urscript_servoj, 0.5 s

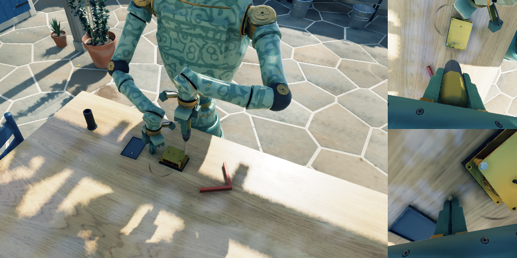R joints 43 14 -77 82 65 -99 126, 404 -57 13, 10 -6 -99, 49 87 0, 2. L joints 71 32 -73 110 116 -124 27, 413 113 250, 0 -2 -100, -100 0 0, 31. Torso joints 399. Base. Camera 1056 404 983, -64 -26 -72, -41 91 3
servoj([0.7577, 0.2515, -1.3394, 1.4341, 1.1344, -1.7296, 2.2032]) # right
rq_move(251) # right
servoj([1.2376, 0.5541, -1.2789, 1.9236, 2.0196, -2.1561, 0.4700]) # left
rq_move(184) # left
set_torso([0.399])
set_base([0.000, 0.000, 0.0000])

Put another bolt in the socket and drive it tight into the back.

servoj([0.7748, 0.2689, -1.3219, 1.5107, 1.1891, -1.8165, 2.2602]) # right
rq_move(255) # right
servoj([1.2401, 0.5544, -1.2792, 1.9251, 2.0223, -2.1570, 0.4721]) # left
rq_move(255) # left
set_base([0.000, 0.000, 0.0001])
